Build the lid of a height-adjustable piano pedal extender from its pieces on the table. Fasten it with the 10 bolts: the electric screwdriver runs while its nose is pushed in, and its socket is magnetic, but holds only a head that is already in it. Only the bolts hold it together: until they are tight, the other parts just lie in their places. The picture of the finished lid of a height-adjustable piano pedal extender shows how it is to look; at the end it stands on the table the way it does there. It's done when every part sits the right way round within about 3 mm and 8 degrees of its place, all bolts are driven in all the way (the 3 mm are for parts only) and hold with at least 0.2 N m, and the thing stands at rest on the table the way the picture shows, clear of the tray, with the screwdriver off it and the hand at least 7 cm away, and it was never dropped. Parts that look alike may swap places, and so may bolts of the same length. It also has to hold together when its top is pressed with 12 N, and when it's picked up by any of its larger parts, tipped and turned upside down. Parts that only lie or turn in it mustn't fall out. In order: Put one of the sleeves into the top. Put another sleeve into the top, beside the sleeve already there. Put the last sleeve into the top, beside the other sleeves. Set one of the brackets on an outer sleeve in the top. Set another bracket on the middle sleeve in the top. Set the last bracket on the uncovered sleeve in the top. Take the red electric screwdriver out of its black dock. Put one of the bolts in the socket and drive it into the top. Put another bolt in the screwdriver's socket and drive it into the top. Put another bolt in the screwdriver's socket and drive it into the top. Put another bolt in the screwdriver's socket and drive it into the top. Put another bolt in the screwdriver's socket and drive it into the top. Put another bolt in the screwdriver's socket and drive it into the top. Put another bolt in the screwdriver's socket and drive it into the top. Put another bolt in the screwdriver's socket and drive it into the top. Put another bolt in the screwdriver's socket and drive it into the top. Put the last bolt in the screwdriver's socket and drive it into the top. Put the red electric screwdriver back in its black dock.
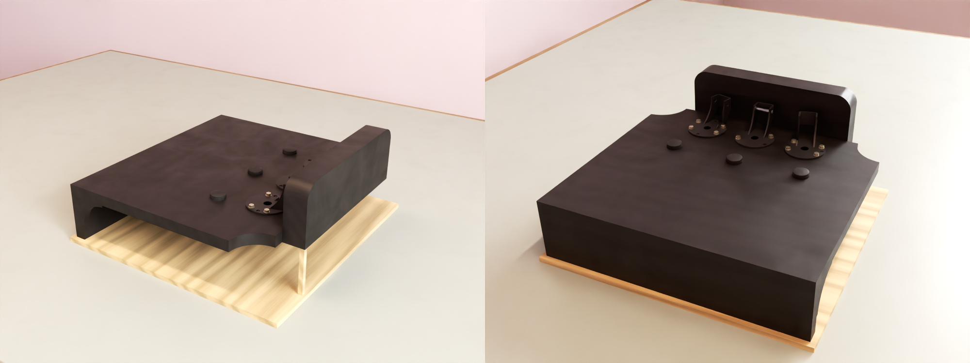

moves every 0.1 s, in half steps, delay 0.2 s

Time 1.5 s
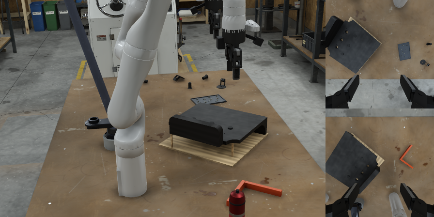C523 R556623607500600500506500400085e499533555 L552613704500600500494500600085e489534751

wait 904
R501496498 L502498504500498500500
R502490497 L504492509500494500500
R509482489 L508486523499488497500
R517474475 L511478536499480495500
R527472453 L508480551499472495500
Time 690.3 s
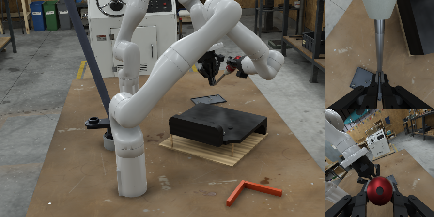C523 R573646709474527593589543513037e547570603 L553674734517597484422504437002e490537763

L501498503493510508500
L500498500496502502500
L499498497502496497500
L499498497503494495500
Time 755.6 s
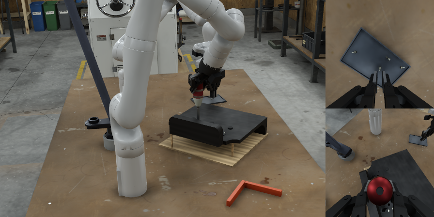C523 R530645637469582549585501553037e495532577 L557697756500600500559500581010e511584810

R500508500
hold
hold
R498506499
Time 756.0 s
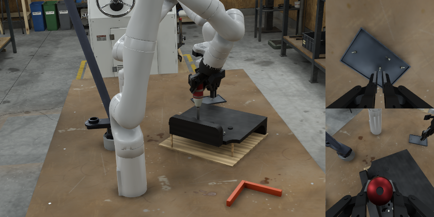C523 R530645637469582549585501553037e496532578 L557697756500600500559500581010e511584810

hold
hold
R500508500
hold
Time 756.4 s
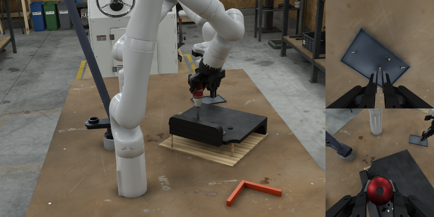C523 R529645637469582548584500554037e495532577 L557697756500600500559500581010e511584810

hold
R500508500
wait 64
R500506500 L501502498500502500500
L503506499500504500500
R502502501 L501510498500506500500
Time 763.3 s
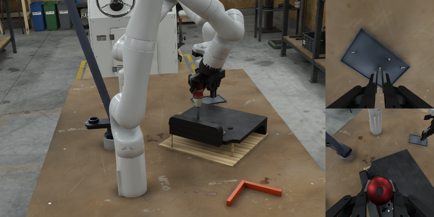C523 R530645637469582549585500553037e495532577 L557697756500600500559500581010e511584810

R502496501 L500512500500508500500
R502490501 L501512498500508500500
R500486500 L502510501
R500480500 L501508498
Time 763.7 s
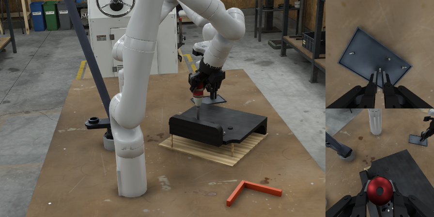C523 R530644638469582548585501553037e496532578 L557699756500600500563500578010e512585811

R500476500 L500508500
R499480497 L499506497
R501480498
R500486500 L500504500
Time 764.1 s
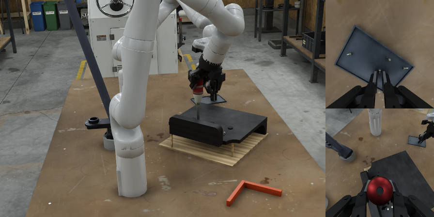C523 R530640637469582549585500553037e493531577 L558701755500600500564500577010e513587811

R499492502
L503504499
R500496500
hold
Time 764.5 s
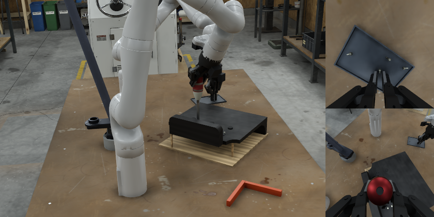C523 R529638637469582549585500553037e492531576 L558701755500600500564500577010e513586811

L500504500500502500495
L500504500500502500495
L500504500500500500495
hold
hold
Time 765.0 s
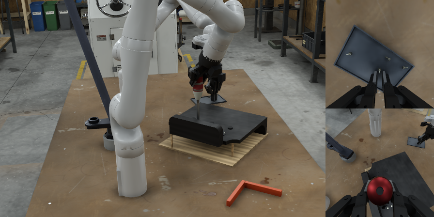C523 R530638637469582549585500553037e492531576 L558701755500600500565500576010e514587811

hold
hold
hold
hold
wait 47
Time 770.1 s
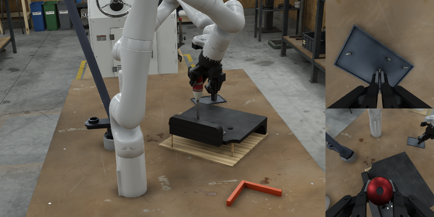C523 R530638637469582549585500553037e492531576 L558701755500600500564500577002e514587811

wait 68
R500492500 L500500500
R501484498 L498496499
R506470506503502499500 L498486499497494501500
R516456516506502497500 L500476500496488502500
R529452535511502497500 L505472496494482503500e487496506
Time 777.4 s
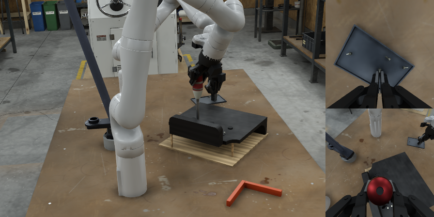C523 R529637637469582549585500553037e491531576 L558701755500600500564500577002e514586811

R543456554515504497500 L508474486490476506500
R558472572518504497500 L512480484487470506500
R568486583520504493500 L514486483486466508500
R570500588520506493500 L515492481487466511500
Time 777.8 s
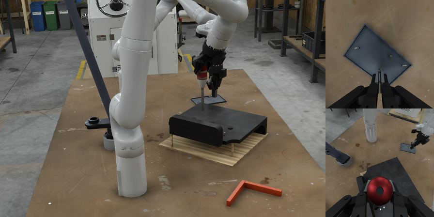C523 R535628644472579555586495551037e491531576 L558695754498600495554506584002e511585811

R565510588522506494500 L517496478487466511500
R562520586522506494500 L518498476487466511500
R562530581520508493500 L518500476486466513500
R560534580521508491500 L519500474488468514500
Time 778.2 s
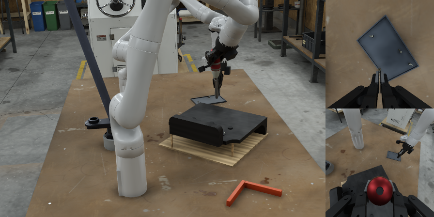C523 R550627663477571567587484547037e504535581 L562693750493599484530517594002e512587812

R555540582520506493500e561536535 L518502476489468515500
R550544574520506493500 L518502476489468515500
R542548563517506494500 L517504478489468515500
R532548546512506495500 L518506476489468515500
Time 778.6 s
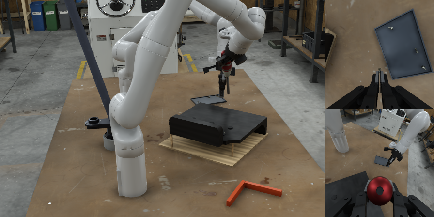C523 R562634680483561577588474540037e518542588 L566693744489596474504527596002e516590811

R520542530509504496500 L518506476488468516500
R511530518 L518504476489470519500
R507520508 L518504476489470519500
R502510504 L518504473491470520500
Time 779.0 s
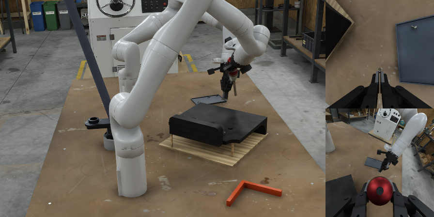C523 R569644691487554583588467535037e529550593 L570694739485592463478533592002e520595811

R501504503 L517504475491470520500
L516506472491472520500
R500500500 L516508477493470521500
L518502473492472523500
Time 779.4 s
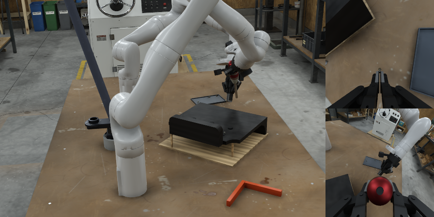C523 R570647693488554583588466534037e531551594 L573695734481586453453534582002e525600809

L515502474492472523500
L515500474493472524500
L513498473492474526500e518528492
L510498474492476526500
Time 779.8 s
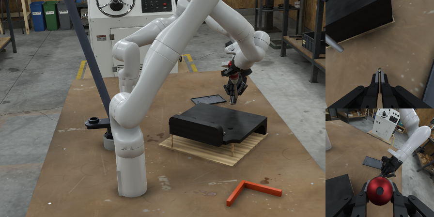C523 R570648693488554583588466534037e531551594 L577696728478580444432528567002e529605807

L512496475494474527500
L510490471494476527500
L508486474494478527500
L505482480494480522500
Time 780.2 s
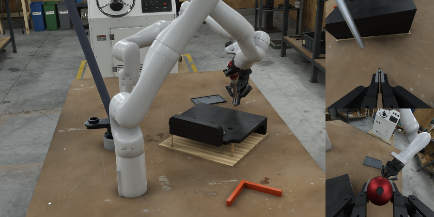C523 R570648693488554583588466534037e531551594 L579695723475573436416516551002e533609805

L501480482495486518500
L498482487498490512500
L499484490
L499488493499498502500
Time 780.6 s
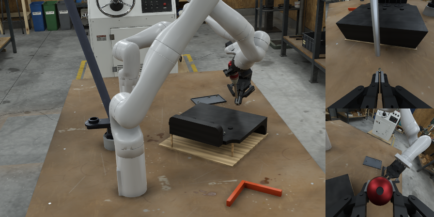C523 R570648693488554583588466534037e531551594 L580692718473566430408502538002e535611803

L499494497
hold
hold
L500500500
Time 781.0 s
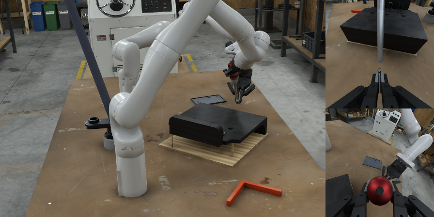C523 R570648693488554583588466534037e531551594 L580689716472565429407500536002e535610803

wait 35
L498498499
L499496497
L500494496
L499494497
L498492496
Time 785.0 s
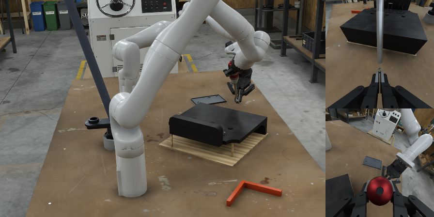C523 R570648693488554583588466534037e531551594 L580689716472565429407500536002e535610803

L498492496
L498492496
L498494496
L499494497
